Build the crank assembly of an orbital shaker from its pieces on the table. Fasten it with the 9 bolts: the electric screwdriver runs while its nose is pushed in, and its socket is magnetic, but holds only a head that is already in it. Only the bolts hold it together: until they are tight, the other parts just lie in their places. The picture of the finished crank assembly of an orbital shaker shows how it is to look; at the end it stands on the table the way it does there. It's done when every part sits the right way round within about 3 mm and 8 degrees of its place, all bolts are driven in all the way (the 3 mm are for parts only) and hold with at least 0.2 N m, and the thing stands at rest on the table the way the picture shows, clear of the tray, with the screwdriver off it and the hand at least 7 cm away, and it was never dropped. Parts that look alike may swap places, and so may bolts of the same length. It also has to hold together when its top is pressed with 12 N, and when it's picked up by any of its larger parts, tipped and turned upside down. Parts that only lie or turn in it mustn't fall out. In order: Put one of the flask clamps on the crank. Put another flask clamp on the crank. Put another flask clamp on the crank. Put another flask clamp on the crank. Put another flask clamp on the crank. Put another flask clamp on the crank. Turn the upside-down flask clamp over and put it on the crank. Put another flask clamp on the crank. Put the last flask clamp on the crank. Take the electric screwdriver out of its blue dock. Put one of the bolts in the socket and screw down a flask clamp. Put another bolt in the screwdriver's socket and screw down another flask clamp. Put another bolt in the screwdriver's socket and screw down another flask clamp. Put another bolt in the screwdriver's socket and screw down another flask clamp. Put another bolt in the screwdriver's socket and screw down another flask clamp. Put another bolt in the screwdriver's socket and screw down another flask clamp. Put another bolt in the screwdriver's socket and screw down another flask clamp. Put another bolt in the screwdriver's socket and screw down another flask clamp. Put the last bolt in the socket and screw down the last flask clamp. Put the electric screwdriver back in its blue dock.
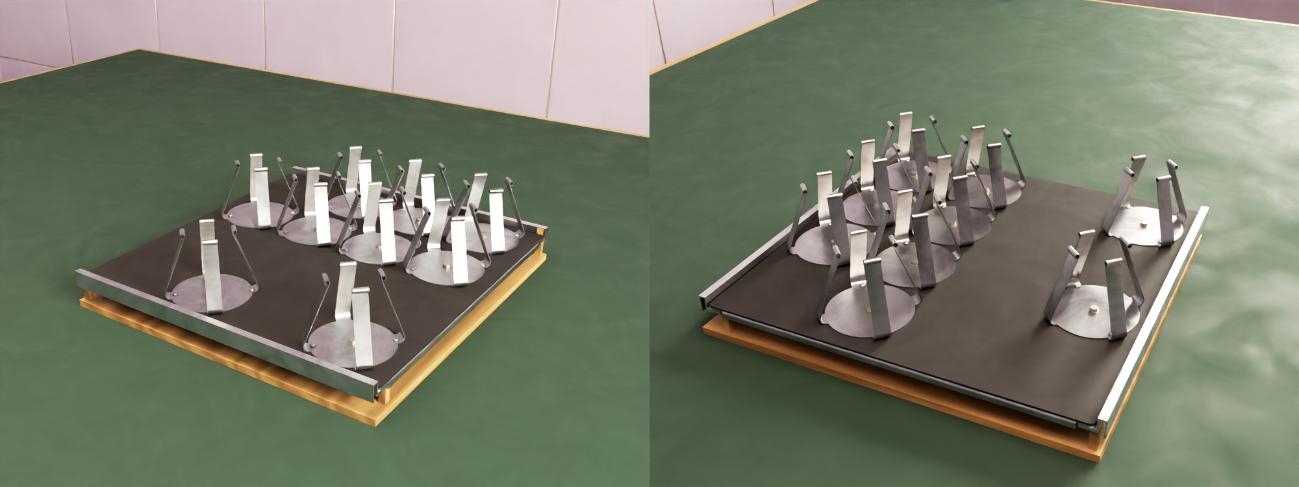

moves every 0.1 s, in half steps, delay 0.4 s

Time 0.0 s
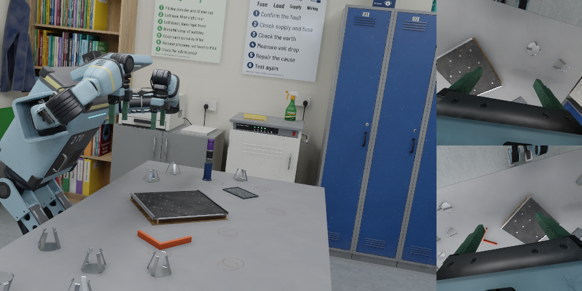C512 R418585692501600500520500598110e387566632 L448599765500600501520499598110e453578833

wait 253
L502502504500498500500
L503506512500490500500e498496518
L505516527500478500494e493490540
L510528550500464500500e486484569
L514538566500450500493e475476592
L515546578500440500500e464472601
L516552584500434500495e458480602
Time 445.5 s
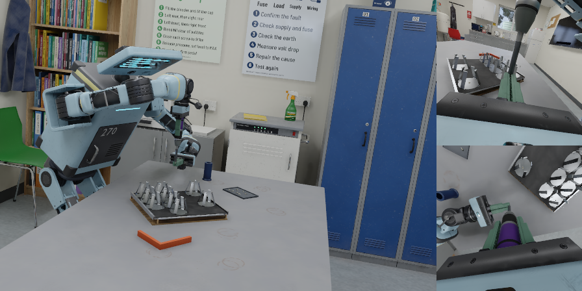C512 R471605767499600500478500403033e435554700 L471638767476499403403500524002e467623894

R498498504498494500500
R501498506498494500500
R504498504500494500500
R506498501502494500500
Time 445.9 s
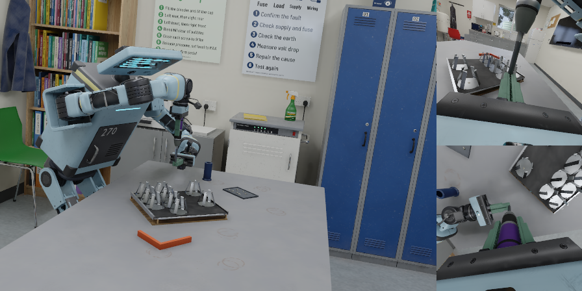C512 R471605767501600501481501402033e435554698 L470638766476499403403500524002e467623893

R504498496502494498500
R502498496500494498500
R498498496500496498500
R496496498500496498500
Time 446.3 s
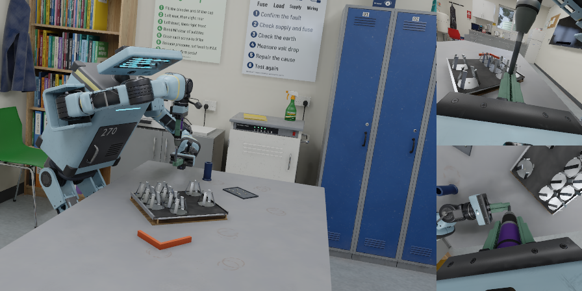C512 R471605768500600500485500401033e435554699 L470639767476499403403500524002e467623894

R496496500498494498500
R498496504498494498500
R499496506498494500500
R504498504500494500500
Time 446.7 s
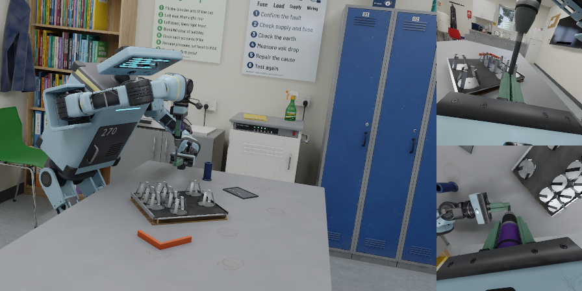C512 R471605767500600501489501401033e435555699 L470639767476499403403500524002e467623894

R506498501
R504498498502496498500
R502498496500494498500
R500498496500494498500
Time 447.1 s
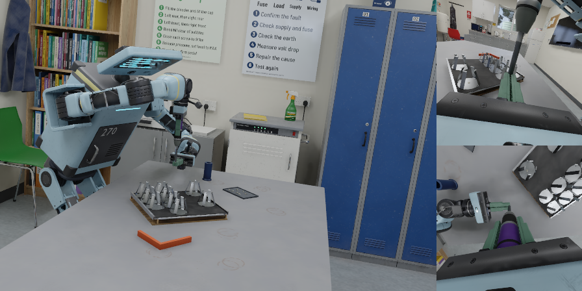C512 R471605768501600500493500400033e435555699 L470638767476499403403500524002e467623894

R498498498500496498500
R496498500498494498500
R498496502498494498500
R500496502498494498500
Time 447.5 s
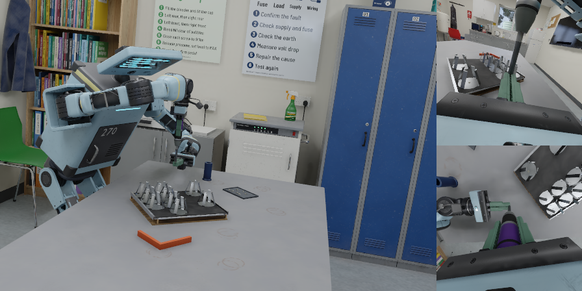C512 R471605767500600501497501400033e436555699 L470639767476499403403500524002e467623894

R504498502500494500500
R504498500500496500500
R504498500500496498500
R502498498500494498500
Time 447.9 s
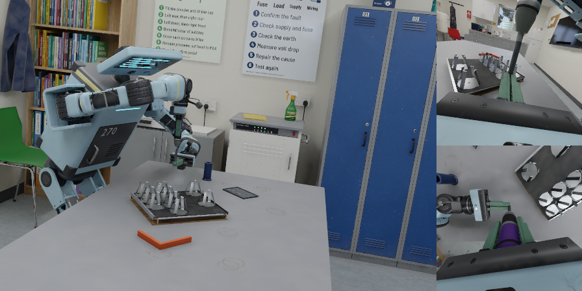C512 R471605767501600500501500400033e435556698 L470638767476499403403500524002e467623894

R500498498500494498500
R500498498500496498500
R500498500500496498500
R500498502500494498500
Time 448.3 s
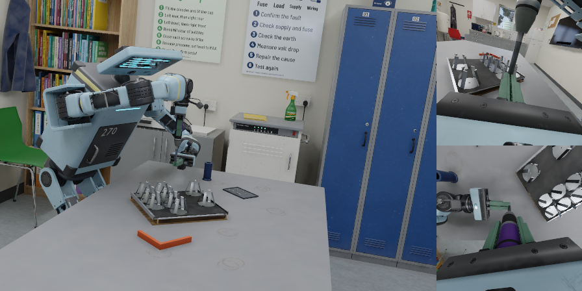C512 R471605767500600500504500400033e436556699 L470639767476499403403500524002e467623894

R502498504498494498500
R502498502500494498500
R504498500500494498500
hold
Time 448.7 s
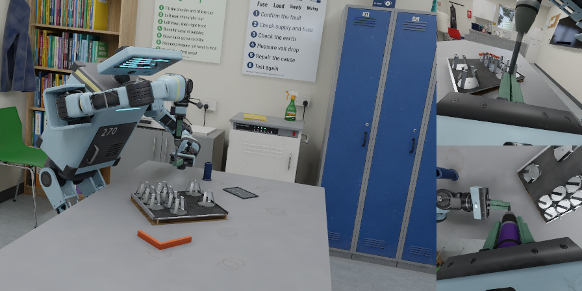C512 R471605767500600501508501400033e436556699 L470639767476499403403500524002e467623894

R502498498500496498500
R502498498500494496500
R500498498500490496500
R500498500500474498500
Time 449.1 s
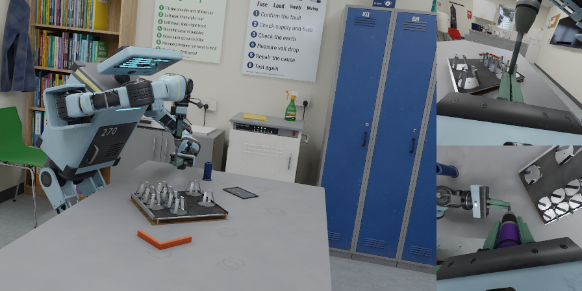C512 R471605768500600500513500401033e436556699 L470639767476499403403500524002e467623894

R500500502500456498500
R500500502500442498500
R500500502500432498500
R500500502500430498500
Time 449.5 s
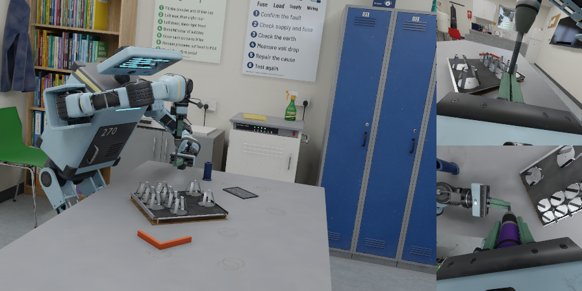C512 R471605767500600501519501402033e436557699 L470639767476499403403500524002e467623894

R500500502500430498500
R500500502500430498500
R498498502500430498500
R498500502500438498500
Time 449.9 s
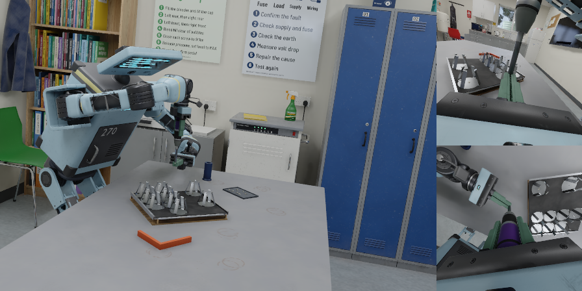C512 R471605768500600501560501420033e437559699 L470639767476500403403500524002e467623894

R500500500500452498500e498502498
R500500500500472498500 Le504498500
hold
hold
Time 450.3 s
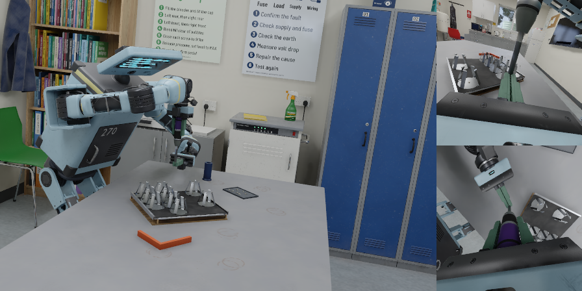C512 R471605768500600500592500460033e438562699 L470639767476500403403500524001e467623894

hold
hold
hold
L500500500500500500514
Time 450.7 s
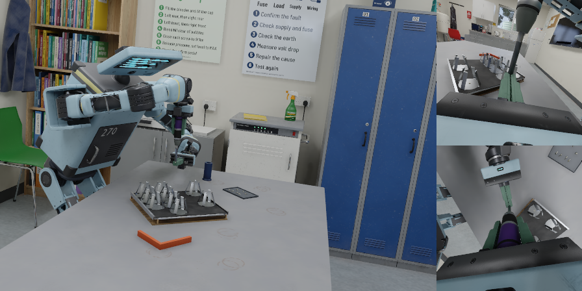C512 R470605768501600500597499477033e437560699 L470639767476500403403500524001e467623894

L500500500500500500508
hold
hold
R500498500
R500494500
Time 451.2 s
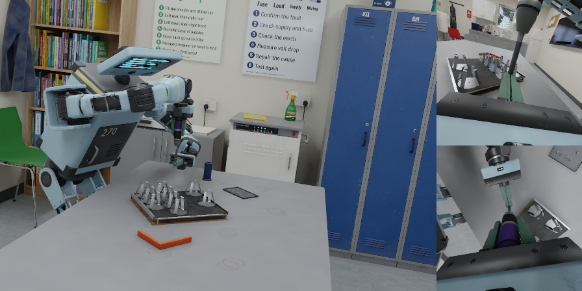C512 R470605768500600500597500477033e437561699 L470639767476500403403500524001e467623894

R500490500
R500484500
R498480498
R498484500
R500488500
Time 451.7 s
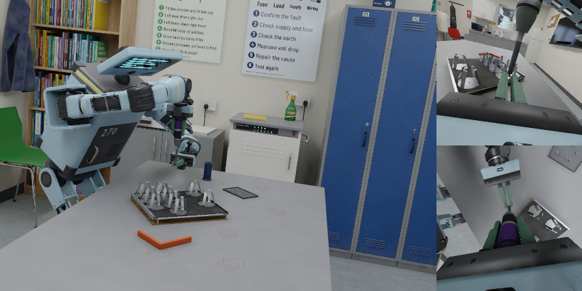C512 R471605768501600500597499476033e437561699 L470639767476500403403500524008e467623894

hold
hold
hold
hold
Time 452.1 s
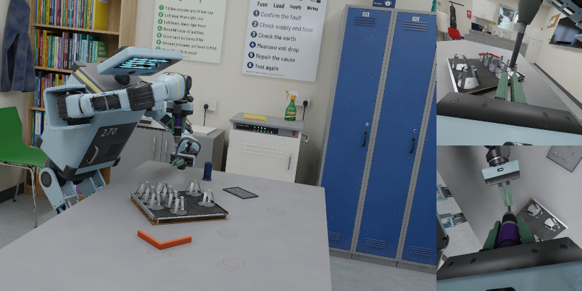C512 R470602768501600500597499476033e437559699 L470639767476500403403500524008e467623894

hold
hold
hold
hold
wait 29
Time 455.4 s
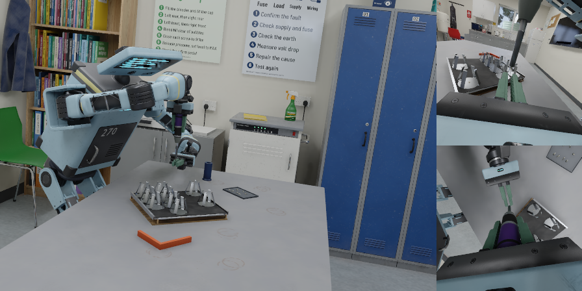C512 R471601768501600500597499476033e437559699 L470639767476500403403500524008e467623894

hold
hold
hold
hold
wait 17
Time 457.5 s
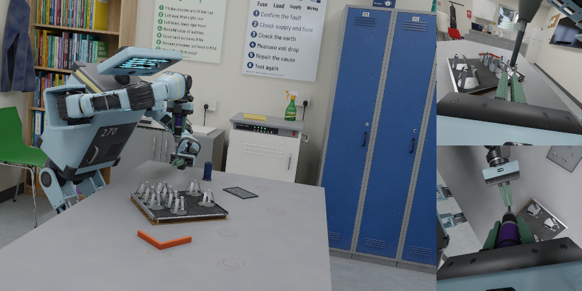C512 R471601768501600500597499476033e437559699 L470639767476500403403500524008e467623894

hold
hold
hold
hold
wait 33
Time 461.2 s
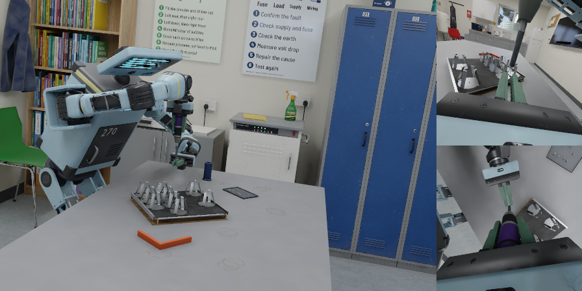C512 R471601768501600500597499476033e437559699 L470639767476500403403500524008e467623894

hold
hold
hold
hold
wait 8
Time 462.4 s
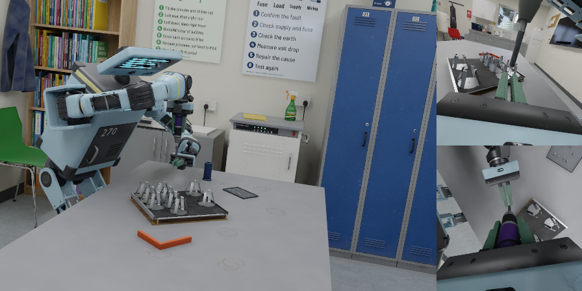C512 R471601768501600500597499476033e437559699 L470639767476500403403500524008e467623894

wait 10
R500498498 L500500502
R507498491500504500500 L501500508
R514500480500510500500 L506500517
R525504461500518500500 L515502526506500499500
R535508446500524500500 L526508533514500500500
R546510433500530500500 L540512533524500499500
R553510428500532500500 L555520533534500498500
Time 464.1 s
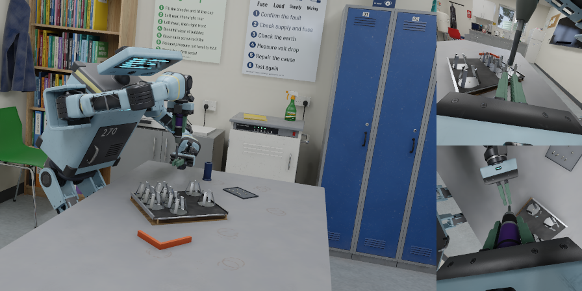C512 R472601766501600500597499474033e437559699 L471639768476500403403500524008e467623894

R553508424500534500500 L571526528544498499500
R554508420500534500500 L580528525550498500500e535450492
R554508418500534500500 L584526526553496498500
R554508416500536500500 L585526528555494496500
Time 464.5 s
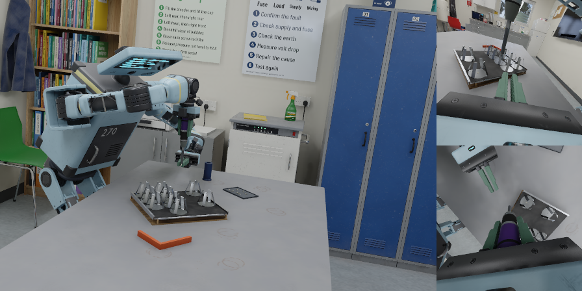C512 R480604754501600500590499456033e435561693 L477641775476513404403497524008e469614898

R554508418500536500500 L585526528555494496500
R553510422500534498500 L583528530555492496500
R553512422498534498500 L587526530555492496500
R551514425498532500500 L587522530553492494500
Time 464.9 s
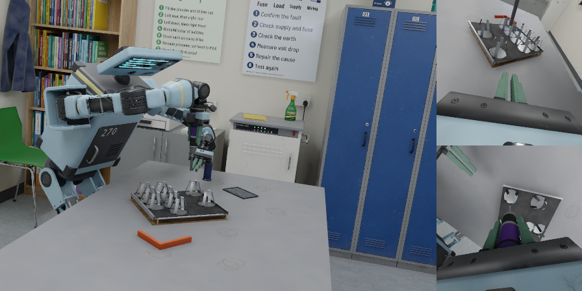C512 R491606737500600501576500435033e433563688 L495647780479548415402491519008e477603897

R546520437500528500500 L587522530553490492500
R538526452500520498500 L587524530553490492500
R523534473498512498500 L587522528553490492500
R512544487498506500500 L583520530551490492500
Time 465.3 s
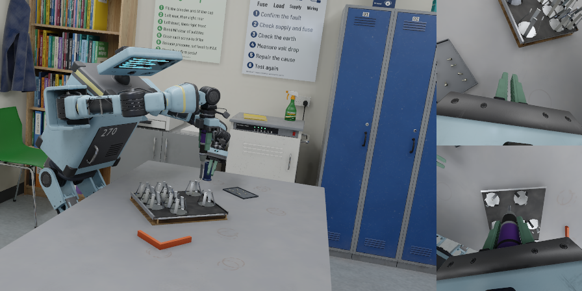C512 R503609719500600500556500417033e433565687 L513652787485578439401488510008e485599889

R502546498 L573520527547492491500
R500544502 L564524524541492493500
R498538502 L543530515529496493500
R498528502 L521532509517498496500
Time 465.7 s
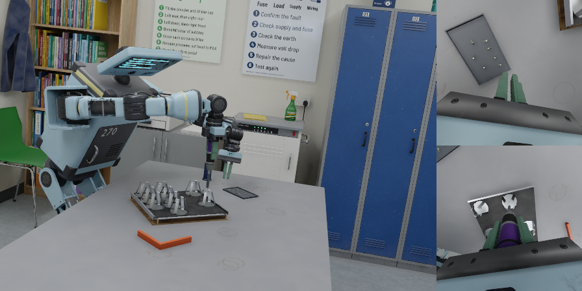C512 R509616710501600500545500411033e435569690 L533657794493596473400492498008e494598875

R500518502 L506526503
R500508502 L500518498
R500504502 L498510498
hold
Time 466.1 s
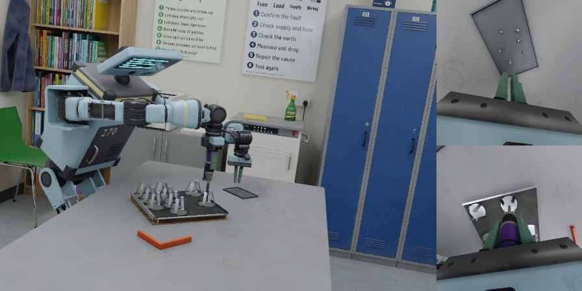C512 R510625710501600500544500410033e435574689 L545662798499600499400499492008e499598861

hold
hold
hold
hold
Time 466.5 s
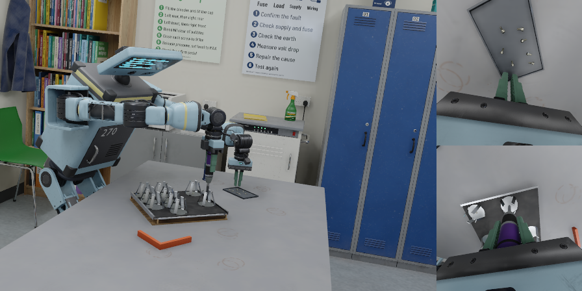C512 R510627710501600500544500410033e435575689 L545665798499600500400499491008e500599859

hold
hold
hold
hold
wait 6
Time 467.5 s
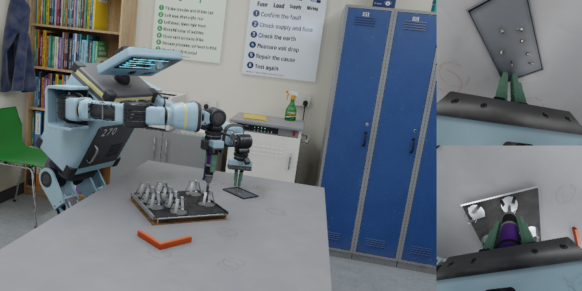C512 R510627710501600500544500410033e435575689 L545665798499600500400499491008e499599859

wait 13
L500500496500506500500
R500500502 L503498490500516500500
R502504502 L506494483500532500500
R500510502 L509490475500550500500
R500510500 L510488469500560498500
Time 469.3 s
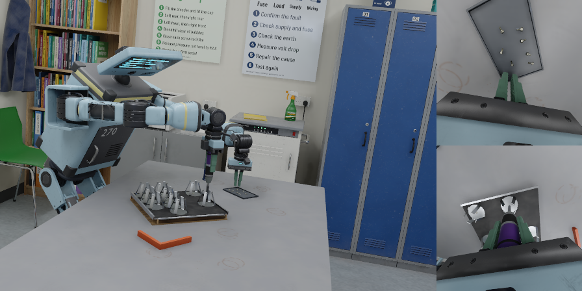C512 R510627710501600500544500410033e435575689 L545665798499600500400499491008e499599859

R498506500 L508488465500564498500
R498502502 L510488465500568500500
L510490465500568500500
R498502500 L512490465500566500500
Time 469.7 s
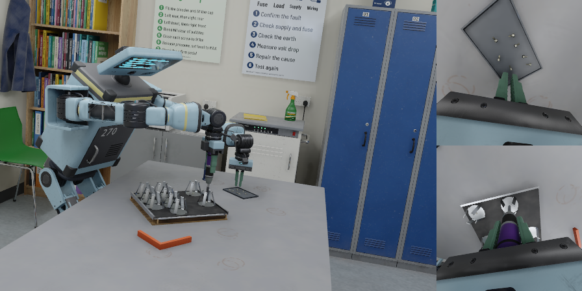C512 R510629710501600500544500410033e435576689 L546664795499600500401499515008e500599855

R498502496 L514490465500566500500
R501502494 L514490467500566500500
R503502494 L512492469500564500500
R504502500 L511500473500554498500
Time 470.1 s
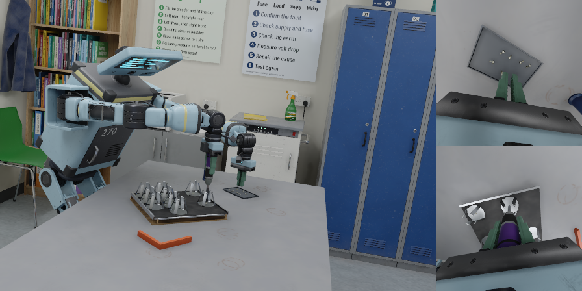C512 R510630711501600500544499410033e435576689 L548662787499600500420499560008e502598847

R504504502 L506514481500536498500
R502504504 L503524490500520500500
R500506504 L502526496
R498506502 L500520498
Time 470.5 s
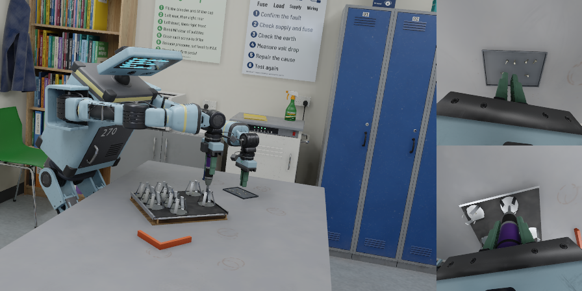C512 R510630710501600501544500410033e435577689 L551660780499600500457499590008e502596838

R498506500
R500506498
R502506498
R504506498 L502500500
